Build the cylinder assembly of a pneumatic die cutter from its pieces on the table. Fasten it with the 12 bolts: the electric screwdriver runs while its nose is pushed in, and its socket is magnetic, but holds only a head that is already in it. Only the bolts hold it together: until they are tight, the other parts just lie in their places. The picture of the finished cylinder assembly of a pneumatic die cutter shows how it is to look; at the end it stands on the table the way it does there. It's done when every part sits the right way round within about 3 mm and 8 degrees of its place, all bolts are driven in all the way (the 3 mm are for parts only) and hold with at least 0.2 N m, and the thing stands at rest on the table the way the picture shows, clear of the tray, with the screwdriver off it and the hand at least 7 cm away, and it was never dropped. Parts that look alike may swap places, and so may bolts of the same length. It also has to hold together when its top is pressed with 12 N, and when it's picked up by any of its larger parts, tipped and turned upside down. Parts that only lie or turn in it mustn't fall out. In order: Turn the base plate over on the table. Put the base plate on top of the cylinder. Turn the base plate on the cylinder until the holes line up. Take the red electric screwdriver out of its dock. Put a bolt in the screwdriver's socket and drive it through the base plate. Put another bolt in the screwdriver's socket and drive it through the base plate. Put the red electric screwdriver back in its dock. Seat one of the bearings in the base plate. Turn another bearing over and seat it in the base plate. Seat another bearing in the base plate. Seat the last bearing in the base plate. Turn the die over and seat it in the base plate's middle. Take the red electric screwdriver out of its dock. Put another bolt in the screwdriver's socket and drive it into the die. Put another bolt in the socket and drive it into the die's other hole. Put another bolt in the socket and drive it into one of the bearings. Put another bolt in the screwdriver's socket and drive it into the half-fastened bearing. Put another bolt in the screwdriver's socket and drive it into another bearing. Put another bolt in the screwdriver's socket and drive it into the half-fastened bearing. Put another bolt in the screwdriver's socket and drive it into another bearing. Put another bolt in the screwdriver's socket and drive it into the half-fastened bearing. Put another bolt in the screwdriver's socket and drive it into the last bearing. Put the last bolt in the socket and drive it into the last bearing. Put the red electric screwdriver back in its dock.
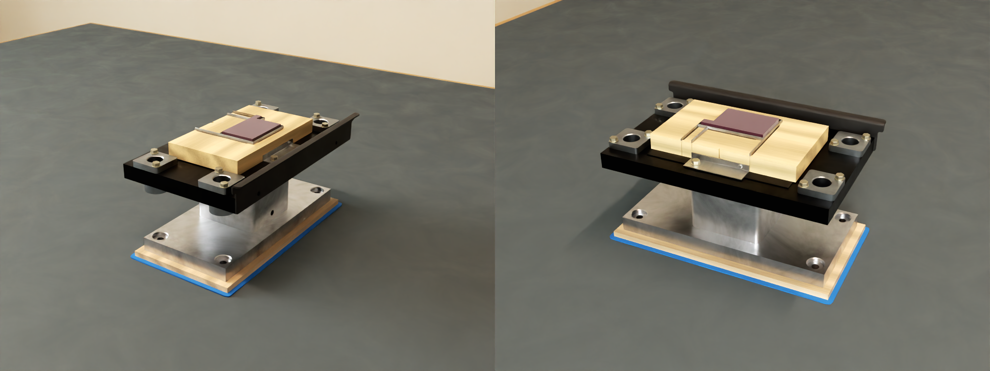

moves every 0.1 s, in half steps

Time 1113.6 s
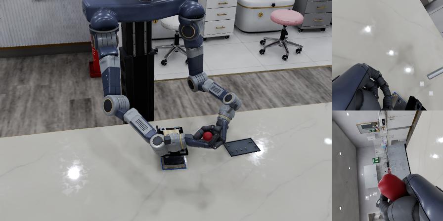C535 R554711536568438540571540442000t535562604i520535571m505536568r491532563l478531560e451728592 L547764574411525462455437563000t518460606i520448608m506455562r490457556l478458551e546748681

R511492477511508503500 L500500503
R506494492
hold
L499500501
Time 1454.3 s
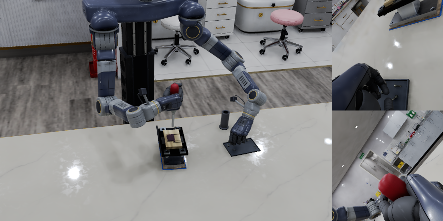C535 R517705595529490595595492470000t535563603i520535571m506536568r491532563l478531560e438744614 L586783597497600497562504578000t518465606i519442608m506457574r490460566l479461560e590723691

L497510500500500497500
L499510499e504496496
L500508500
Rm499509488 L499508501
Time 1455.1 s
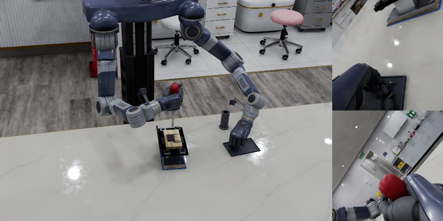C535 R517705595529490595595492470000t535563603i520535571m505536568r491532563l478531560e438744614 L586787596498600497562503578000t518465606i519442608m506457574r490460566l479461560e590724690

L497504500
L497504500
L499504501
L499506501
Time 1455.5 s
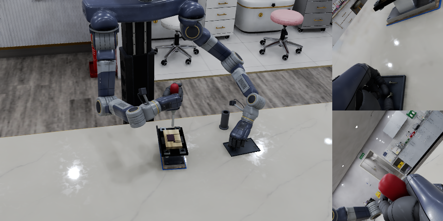C535 R516705595529490595595492470000t535563603i520535571m505536568r491532563l478531560e438744614 L586788596498600497562504578000t518464606i519442608m506457574r490460566l479461560e589724690

hold
L499498501
Rm501509488 Li499499501
hold
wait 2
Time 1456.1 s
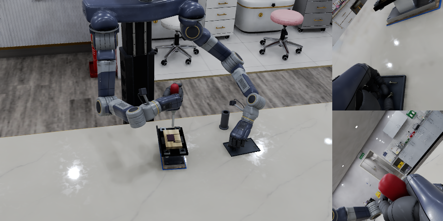C535 R517705595529490595595492470000t535563603i520535571m506536568r491532563l478531560e438744614 L586787596498600497562503578000t518464606i518442608m506457574r490460566l479461560e589724690

Rr498511491
Rm500509488
hold
Li500499500
hold
hold
hold
Rr499512492
Li499499501
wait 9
Rr499512492
Rm499509488 Li499500500
hold
L496504501
Rm500509488 L497506503t500496500i501505500
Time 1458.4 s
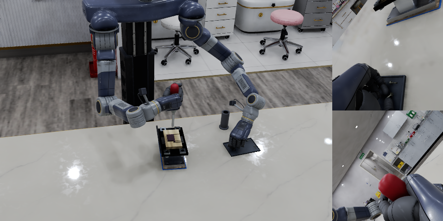C535 R517705595529490595595492470000t535563603i520536571m505536568r491532563l478531560e438744614 L586788596498600497562503578000t518464606i518442607m506457574r490460566l479461560e589724690

L497506503
hold
Li500504501
Lt500498501
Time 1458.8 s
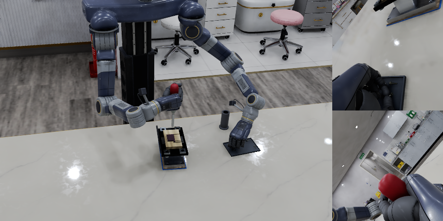C535 R516705595529489595595492470000t535563603i520536571m505536568r491532563l478531560e438744614 L586788596498600497562504578000t518461606i519447607m506457574r490460566l479461560e589724690

Rr499511491 Lt500502500i500499500
Lt500499499i500501499m500500499l500500499
Lt501497498i501503498m500500497r500500497l500500497
Li501504498
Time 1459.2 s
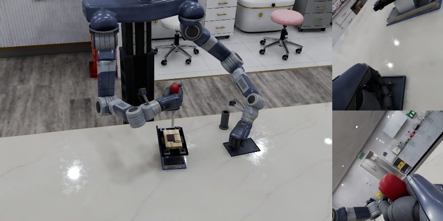C535 R516705595529489595595492470000t535563603i520535571m505536568r491532563l478531560e438744614 L586788596498600497562504578000t518461605i520447607m506457572r490460564l479461558e589724690

Rm501509488 L500502503t500496498m500500497r500500497l501500497
Li500504499m500500497r500500497l501500498
L500498503m500500497l500500498
L500496503m500500497r500500497l500500498
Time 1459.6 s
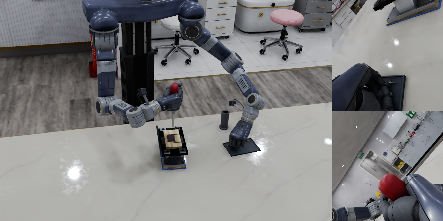C535 R516705595529490595595492470000t535563603i520535571m506536568r491532563l478531560e438744614 L586788596498600497562503578000t518461605i519447607m506457569r491460561l479461555e589724690

L499492501t500497499m500500497r500500497l500500498
Rm500509488 L497488503t501496498m500500497l500499498
L497486503t501495498i501504498m500500497r499499498l500499498
L496486501m500500497
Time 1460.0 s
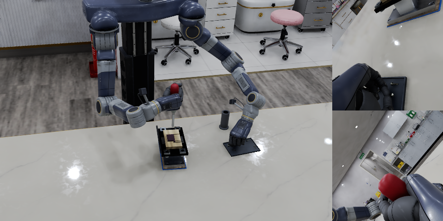C535 R517705595529490595595492470000t535563603i520535571m506536568r491532563l478531560e438744614 L586785596498600497562503578000t518460606i519447608m506457565r490460558l479460552e589724690

Li501505497m500499498r500499498l500499499
L499496501r500499499l500499499
Rr499512492 Lm500499499
Lr500499499
Lr500499499
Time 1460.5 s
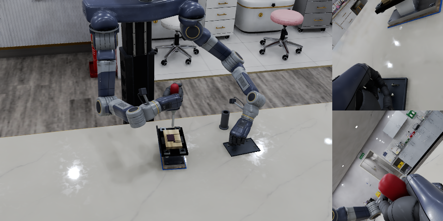C535 R517705595529490595595492470000t535563603i520535571m506536568r491532563l478531560e438744614 L586785596498600497562503578000t518460606i519447608m506455563r490458556l478459551e590723691

R499498499 L499496501r500499499
R503500492503502500500 L497488500r499499499
R510500482507506501500 L493480499501496504500
R523504463514510503500 L487472493506488511500
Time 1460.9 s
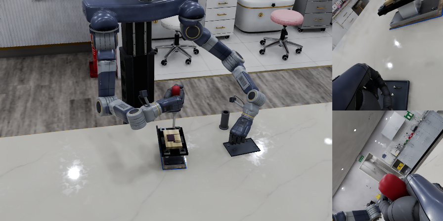C535 R519705591532485594594494467000t535563603i520535571m506536568r491532563l478531560e438744613 L585782596496600498560504580000t518460606i519447608m506455563r490457556l478459551e590723691

R531506446521514504500 L482468487510480518500
R538510434525516506500 L476470482515470527500
R544510425528518506500 L470476476520462534500e507494479
R548510421528520506500 L466480474521456538500
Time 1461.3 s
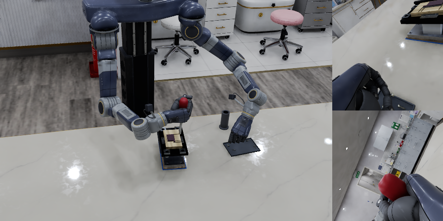C535 R529707575543468584590505456000t535563603i520535571m506536568r491532563l478531560e441742609 L579776592474596507538504592000t518460606i519447608m506455563r490457556l478459551e591722687

R550506422531520506500 L465484476523452542500
R545502427531520506500m499509488 L462486476523452542500
R541502428530520507500 L460486477521454541500
R540504424530522507500 L460486480521454541500t501496498e492510497
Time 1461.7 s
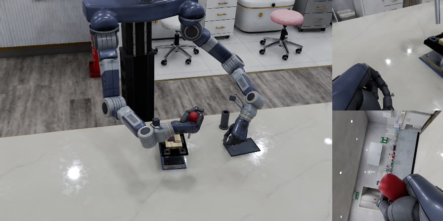C535 R539708557556452568582520447000t535563603i520536571m505536568r491532563l478531560e446738604 L570773586442581507504494600000t518460606i519447608m506455563r490457556l478459551e589724685

R541504419531522506500m500509488 L462486482523454540500
R545504424531520506500 L462486482523454540500
R547502428530520507500 L459484479521454541500
R543500435527518507500e526470472 L458486477523454542500
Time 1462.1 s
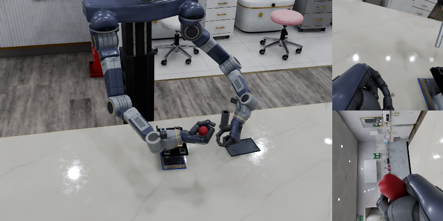C535 R550709540566442547573536442000t535563603i520536571m505536568r491532563l478531560e453733599 L561769581419559495475473593000t518460606i519448608m506455563r490457556l478459551e586727686

R534496444523514506500 L458488480523452542500
R523496463516510504500 L456488482524452541500
R513494482508506503500 L456486484523454540500e484514510
R503494494504504501500 L462488487518460535500t500496498
